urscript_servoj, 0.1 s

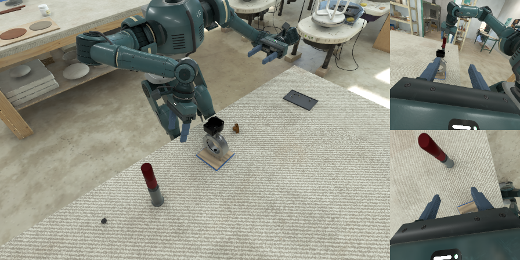R joints 125 48 -125 97 -87 90 -40, 492 -345 250, 8 -34 -94, -98 12 -13, 74. L joints 34 43 -19 108 -54 68 -54, 429 114 316, 0 -100 -9, -100 0 0, 68. Torso joints 357. Base. Camera 973 -618 836, -56 40 -73, 63 78 -5
servoj([2.1829, 0.8450, -2.1854, 1.7008, -1.5203, 1.5635, -0.7018]) # right
rq_move(84) # right
servoj([0.5852, 0.7560, -0.3233, 1.8776, -0.9420, 1.1802, -0.9444]) # left
rq_move(98) # left
set_torso([0.357])
set_base([0.000, 0.000, 0.0000])

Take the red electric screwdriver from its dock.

servoj([2.2186, 0.9354, -2.2049, 1.7657, -1.6309, 1.5400, -0.9710]) # right
rq_move(94) # right
servoj([0.5855, 0.7544, -0.3240, 1.8757, -0.9417, 1.1809, -0.9455]) # left
